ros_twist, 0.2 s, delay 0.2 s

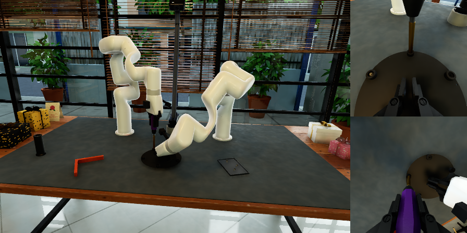R 320 -74 176, -1 -1 -100, 72 69 -1, 29. L 407 -20 35, -65 -46 -61, -58 82 0, 12. Camera 1378 136 528, -95 -9 -29, -10 100 2

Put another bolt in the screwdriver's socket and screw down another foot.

right_twist: {linear: {x: -0.003, y: -0.003, z: -0.007}, angular: {x: 0.00, y: 0.00, z: 0.00}}
right_gripper: {position: 0.000}
left_twist: {linear: {x: 0.000, y: 0.000, z: 0.000}, angular: {x: 0.00, y: 0.00, z: 0.00}}
left_gripper: {position: 0.012}
